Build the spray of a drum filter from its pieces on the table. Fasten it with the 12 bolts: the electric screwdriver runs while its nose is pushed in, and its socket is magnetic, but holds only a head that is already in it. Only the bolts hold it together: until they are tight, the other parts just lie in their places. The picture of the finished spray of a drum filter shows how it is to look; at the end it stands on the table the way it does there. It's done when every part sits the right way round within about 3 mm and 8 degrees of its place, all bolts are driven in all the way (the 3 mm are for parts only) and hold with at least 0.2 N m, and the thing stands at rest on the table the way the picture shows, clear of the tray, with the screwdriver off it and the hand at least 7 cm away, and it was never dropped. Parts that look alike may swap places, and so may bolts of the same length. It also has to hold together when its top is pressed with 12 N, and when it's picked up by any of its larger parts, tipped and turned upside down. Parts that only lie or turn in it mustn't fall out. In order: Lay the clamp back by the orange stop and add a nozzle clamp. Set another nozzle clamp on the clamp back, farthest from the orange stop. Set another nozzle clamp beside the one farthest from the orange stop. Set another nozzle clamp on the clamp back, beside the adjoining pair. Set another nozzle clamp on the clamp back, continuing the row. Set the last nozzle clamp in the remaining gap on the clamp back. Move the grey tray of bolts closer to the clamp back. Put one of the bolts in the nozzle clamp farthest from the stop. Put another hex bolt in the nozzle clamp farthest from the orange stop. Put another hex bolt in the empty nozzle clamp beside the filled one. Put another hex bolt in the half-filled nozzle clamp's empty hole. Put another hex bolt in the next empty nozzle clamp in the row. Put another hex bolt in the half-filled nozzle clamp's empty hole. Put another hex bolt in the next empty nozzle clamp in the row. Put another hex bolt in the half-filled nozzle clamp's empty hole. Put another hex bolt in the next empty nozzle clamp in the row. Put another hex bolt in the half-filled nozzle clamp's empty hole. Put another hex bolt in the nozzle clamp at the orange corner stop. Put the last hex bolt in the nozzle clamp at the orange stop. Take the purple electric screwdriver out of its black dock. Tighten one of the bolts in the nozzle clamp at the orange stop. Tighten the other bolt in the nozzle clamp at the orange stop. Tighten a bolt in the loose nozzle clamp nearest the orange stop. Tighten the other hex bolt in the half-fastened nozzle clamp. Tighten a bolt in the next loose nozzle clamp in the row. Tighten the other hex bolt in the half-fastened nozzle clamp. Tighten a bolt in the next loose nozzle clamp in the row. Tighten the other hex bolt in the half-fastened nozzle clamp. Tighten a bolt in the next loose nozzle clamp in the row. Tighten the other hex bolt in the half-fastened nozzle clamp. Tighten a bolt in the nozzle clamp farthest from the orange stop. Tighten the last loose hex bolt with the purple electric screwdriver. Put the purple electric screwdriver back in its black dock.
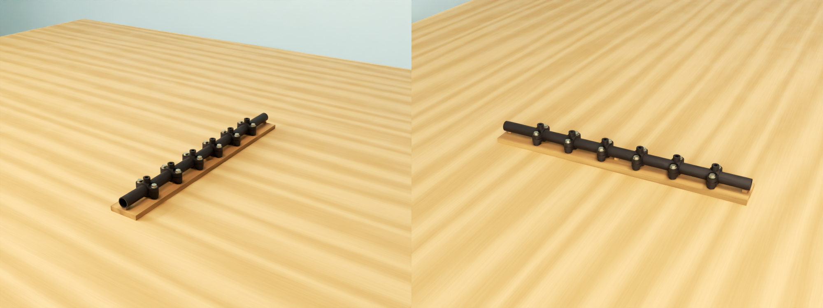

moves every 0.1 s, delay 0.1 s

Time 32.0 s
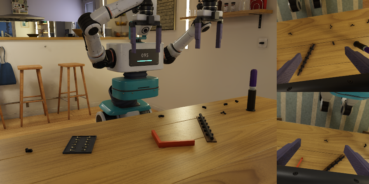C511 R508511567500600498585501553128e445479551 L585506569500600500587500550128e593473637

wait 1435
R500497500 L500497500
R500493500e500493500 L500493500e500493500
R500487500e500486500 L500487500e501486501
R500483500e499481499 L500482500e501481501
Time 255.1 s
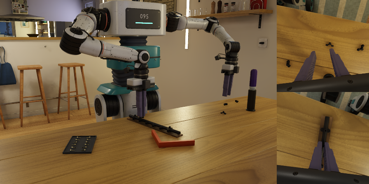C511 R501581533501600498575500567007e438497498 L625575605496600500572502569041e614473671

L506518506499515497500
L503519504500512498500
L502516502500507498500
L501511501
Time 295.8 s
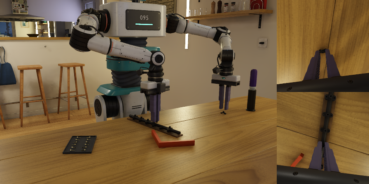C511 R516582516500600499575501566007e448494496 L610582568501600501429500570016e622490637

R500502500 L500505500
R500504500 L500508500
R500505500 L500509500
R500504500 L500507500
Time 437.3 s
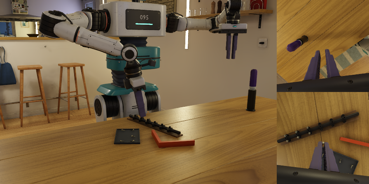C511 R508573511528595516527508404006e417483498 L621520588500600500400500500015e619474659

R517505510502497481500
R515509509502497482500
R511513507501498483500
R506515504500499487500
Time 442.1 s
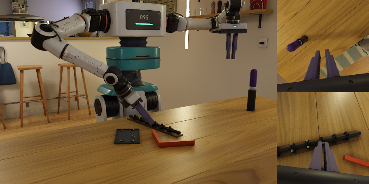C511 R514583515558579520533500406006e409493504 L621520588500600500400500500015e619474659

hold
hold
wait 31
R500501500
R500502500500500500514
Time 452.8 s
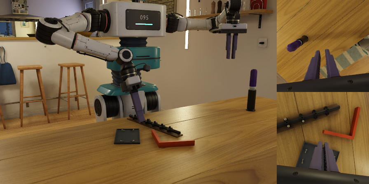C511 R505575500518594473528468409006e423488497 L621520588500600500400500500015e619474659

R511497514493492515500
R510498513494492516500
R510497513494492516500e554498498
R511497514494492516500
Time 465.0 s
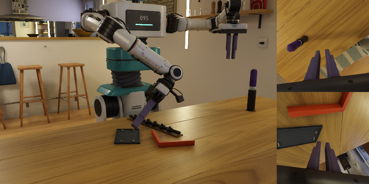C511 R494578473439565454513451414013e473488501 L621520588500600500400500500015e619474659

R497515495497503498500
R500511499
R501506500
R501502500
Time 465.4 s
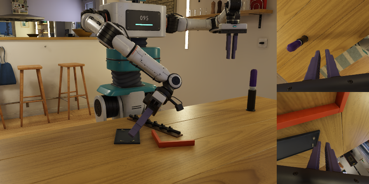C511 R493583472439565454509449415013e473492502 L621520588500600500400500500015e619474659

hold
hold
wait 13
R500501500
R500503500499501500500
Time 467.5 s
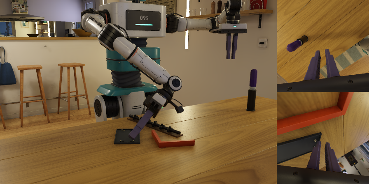C511 R493585472439565455508448415013e474493502 L621520588500600500400500500015e619474659

R500501502
R500500503
R500500503
R500500502
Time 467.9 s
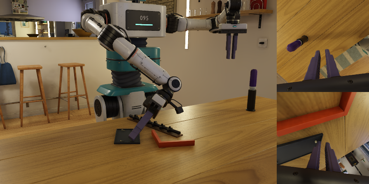C511 R493585473439565455508448415013e474494502 L621520588500600500400500500015e619474659

R500499502
R500497501
R500496501502499501500
R500496501504497502500
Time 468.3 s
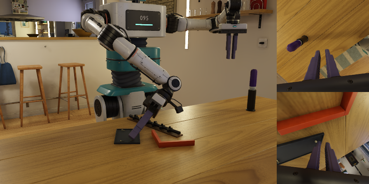C511 R493584474439565455509449414013e473493502 L621520588500600500400500500015e619474659

R500498502508495503500
R500500503513493504500
R500501503515491505500
R500501503516491505500
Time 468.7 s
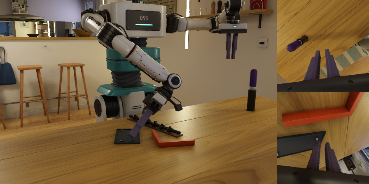C511 R493584475440569460521465409013e472491501 L621520588500600500400500500015e619474659

R500502504516491504500
R500502504515491504500
R500502504514490504500
R501502503514491503500
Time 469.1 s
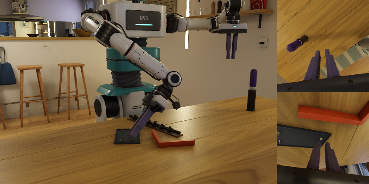C511 R493584477440573467534486407013e471490500 L621520588500600500400500500015e619474659

R500502503511493502500
R500501502507496502500
R500501501503498501500
hold
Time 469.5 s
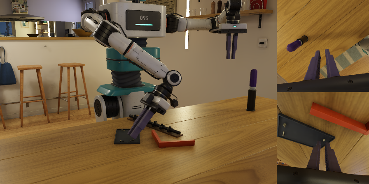C511 R493584478440576473543501410013e470490500 L621520588500600500400500500015e619474659

hold
hold
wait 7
R500500500500501500500
R500501499500505500500
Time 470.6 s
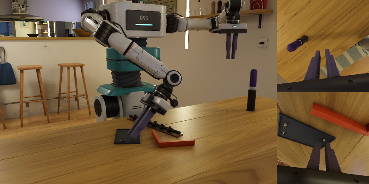C511 R493585478441576473542501409013e470490500 L621520588500600500400500500015e619474659

R500503499501507500500
R500505500501506500500
R500505500500505500500
R500505500
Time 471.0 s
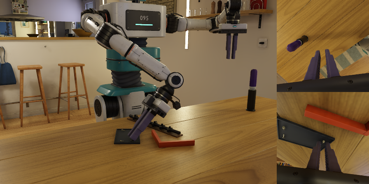C511 R493587478438576480533502406013e472492501 L621520588500600500400500500015e619474659

R500504500
hold
hold
R500501499500500499487
hold
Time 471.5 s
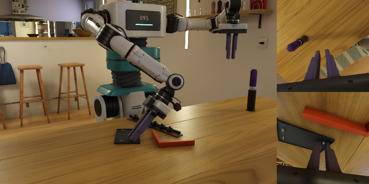C511 R493587478438576480533501406013e472493502 L621520588500600500400500500015e619474659

hold
hold
R500501500
hold
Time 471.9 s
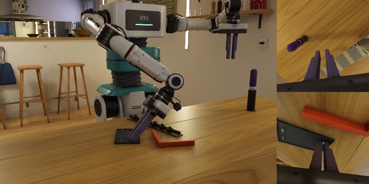C511 R493587478438576480533501405006e472493501 L621520588500600500400500500015e619474659

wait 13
R500498500
R500493500
R501487501502500495500
R503483504504500490500
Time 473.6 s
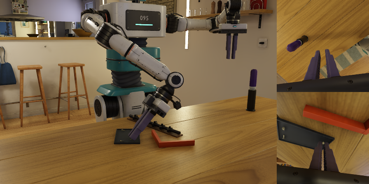C511 R493584478441578480533501406006e469490500 L621520588500600500400500500015e619474659

R506483508505500486500
R510486511506500484500
R512489513507501483500
R513492515507501483500
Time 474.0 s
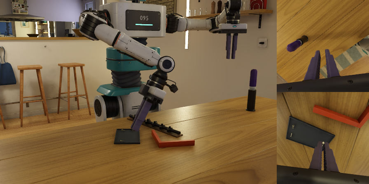C511 R498577483464593488533501406006e455482495 L621520588500600500400500500015e619474659

R514494515506500482500
R515496515506500482500
R515496515507500483500
R515497516507500483500
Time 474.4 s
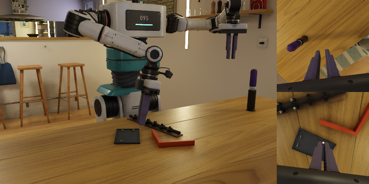C511 R504575489487599496534500406006e441481494 L621520588500600500400500500015e619474659

R515498516507500482500
R515497516507500482500
R515497515506500482500
R515498515506501482500
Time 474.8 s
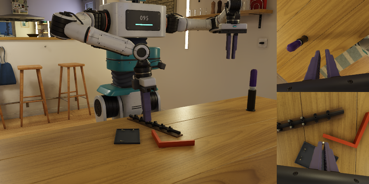C511 R511573496515599505534500406006e428484495 L621520588500600500400500500015e619474659

R516500515507500482500e477506506
R516501515507500482500
R515503516506500483500
R514506516506500483500
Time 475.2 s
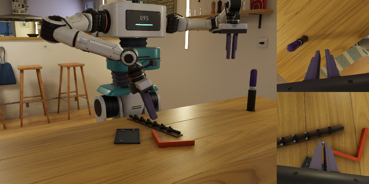C511 R519573504543589515534500406006e419487498 L621520588500600500400500500015e619474659

R512511513506500483500
R508516507505500485500
R504516503503500490500
R501513501502501495500
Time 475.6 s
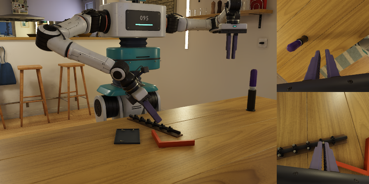C511 R522579507559578521534500406006e414495502 L621520588500600500400500500015e619474659

R500508500
R500504500
hold
hold
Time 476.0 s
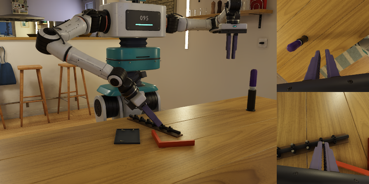C511 R521581507560577521533500406006e414496503 L621520588500600500400500500015e619474659

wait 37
R500501500
R500502500
R500503500
hold
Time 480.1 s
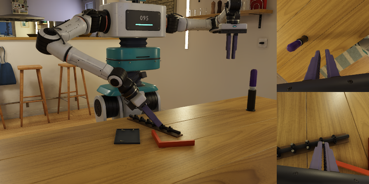C511 R521582507560577521533500406006e414497503 L621520588500600500400500500015e619474659

R501501500
R501502500
hold
R499502500
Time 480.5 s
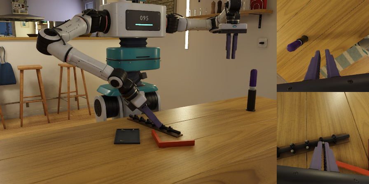C511 R522582507560577521533500406006e414497503 L621520588500600500400500500015e619474659

hold
hold
hold
hold
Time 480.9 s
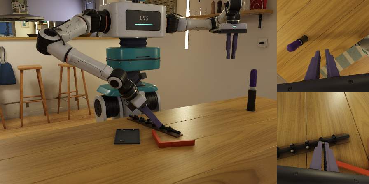C511 R522582507560577521533500406006e414497503 L621520588500600500400500500015e619474659

hold
hold
hold
hold
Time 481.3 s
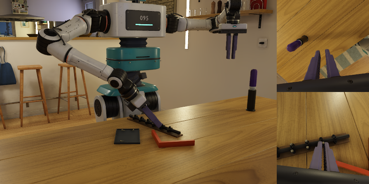C511 R522582507560577521533500406006e414497503 L621520588500600500400500500015e619474659

hold
hold
hold
hold
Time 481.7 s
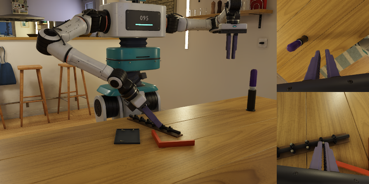C511 R522582507560577521533500406006e414497503 L621520588500600500400500500015e619474659

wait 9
R499501500
hold
R499500501
hold
R500499500
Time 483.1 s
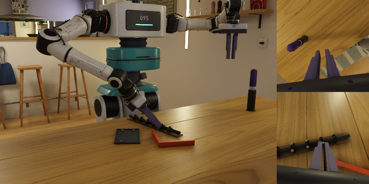C511 R521582507560577521533500406006e414497503 L621520588500600500400500500015e619474659

hold
R500501500
hold
R500501500
R500501500
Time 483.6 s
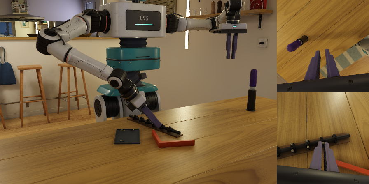C511 R521583507560577521533500406006e414497503 L621520588500600500400500500015e619474659

hold
hold
hold
hold
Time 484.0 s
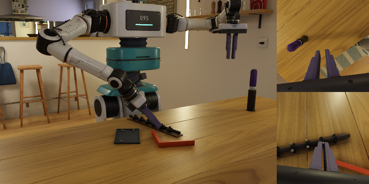C511 R521583507560577521533500406006e414497503 L621520588500600500400500500015e619474659

hold
hold
hold
hold
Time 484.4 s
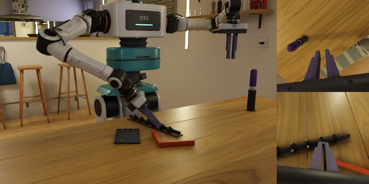C511 R521583507560577521533500406006e414497503 L621520588500600500400500500015e619474659

hold
hold
hold
hold
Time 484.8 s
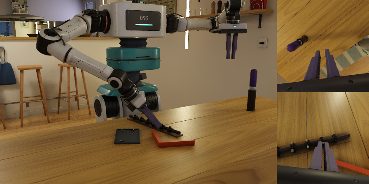C511 R521583507560577521533500406006e414497503 L621520588500600500400500500015e619474659

hold
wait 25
R500501500
R501502500
R501502500500500500514
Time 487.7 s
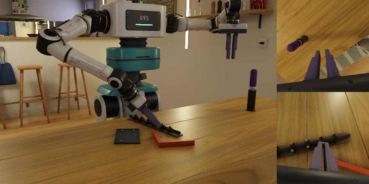C511 R522583507560577521533500406006e414498503 L621520588500600500400500500015e619474659

R500501499500500500504
hold
hold
hold
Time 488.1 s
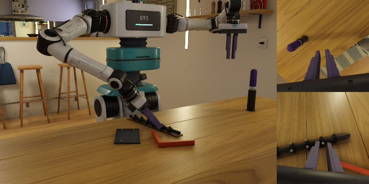C511 R522583507560577521533500406010e414498503 L621520588500600500400500500015e619474659

hold
R499498500
R497492499499500500500
R491484494497500499503
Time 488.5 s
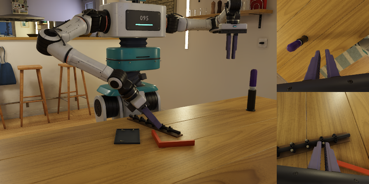C511 R521582507560578521533500406010e413497503 L621520588500600500400500500015e619474659

R483477488493502498500
R475477479489503497500
R469483470486504496500
R465489464485504496500
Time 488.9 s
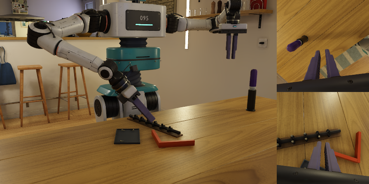C511 R510573498564577505528483406013e400489508 L621520588500600500400500500015e619474659

R464495462485504496500
R465499462484504496500
R465502463485505496500
R469507467486504496500
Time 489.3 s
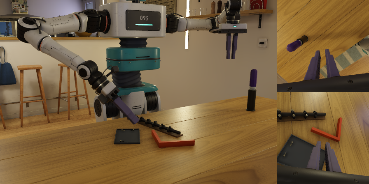C511 R493573479568571481519457412013e389485516 L621520588500600500400500500015e619474659

R476514474488504497500
R485517484492503498500
R493517492495501498500
R497514496497501499500e501513503
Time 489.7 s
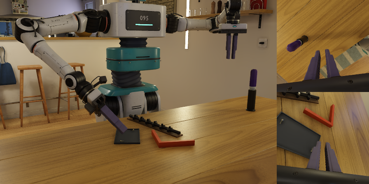C511 R487580474570565471515447417013e388487518 L621520588500600500400500500015e619474659

R498509499 Le500500499
R499504500
hold
hold
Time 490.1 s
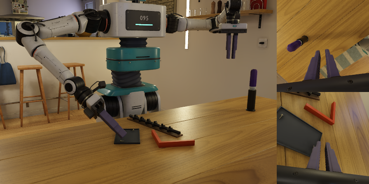C511 R487582473570565471515447417013e388490519 L621520588500600500400500500015e619474659

hold
hold
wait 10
R500501500e498505504
R501502500500502499500 Le500500499
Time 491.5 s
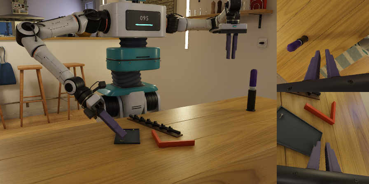C511 R487582473570565470515447417013e387491519 L621520588500600500400500500015e619475659

R500503500500504498500e495516513
R499504500500505498500
R497506500501506498500
R498502499500504498500
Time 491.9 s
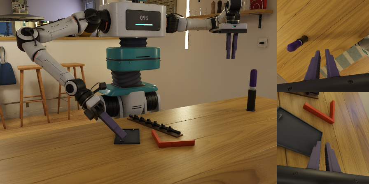C511 R487583473569564467509447416013e385498525 L621520588500600500400500500015e619474659

R499501500500502499500
R500500501
R500500503
R500500503
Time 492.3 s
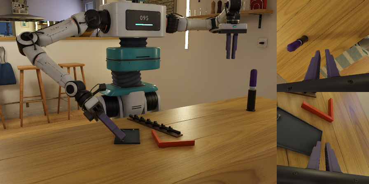C511 R487584474569563465505447415013e384500527 L621520588500600500400500500015e619474659

R500500502
R500497501
R500496501501501500500
R499497501504502500500
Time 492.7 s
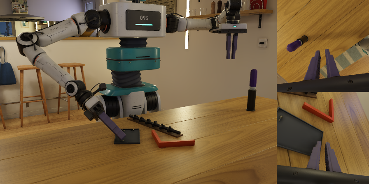C511 R487583474569563465505447415013e384500528 L621520588500600500400500500015e619474659

R500498501508504499500
R500499502512507499500
R500501504515508499500
R500502504516509500500
